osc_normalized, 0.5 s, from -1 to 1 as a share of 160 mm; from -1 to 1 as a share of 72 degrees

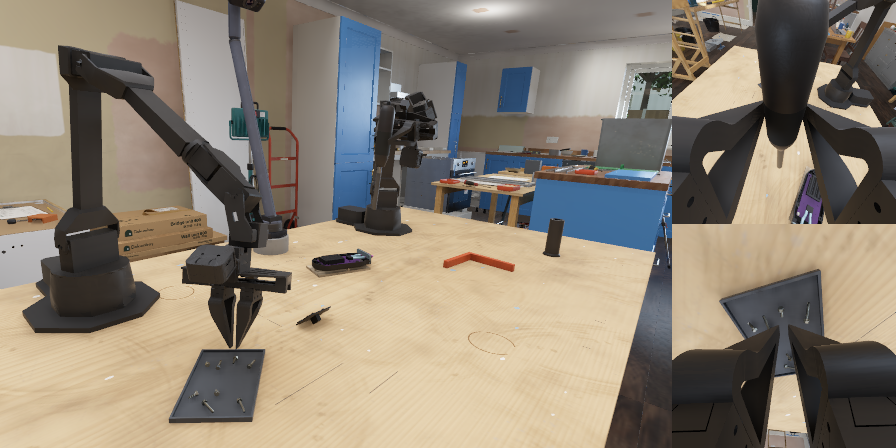R 403 -400 42, 12 -18 -98, 84 55 0, 8. L 358 10 324, 5 -93 -35, -99 -8 8, 32. Camera 836 -689 337, -64 74 -23, 75 66 4

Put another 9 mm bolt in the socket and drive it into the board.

[0.001, 0.002, -0.030, 0.001, -0.003, 0.007, 0.76, 0.001, 0.001, 0.005, 0.000, 0.000, 0.000, 0.18]
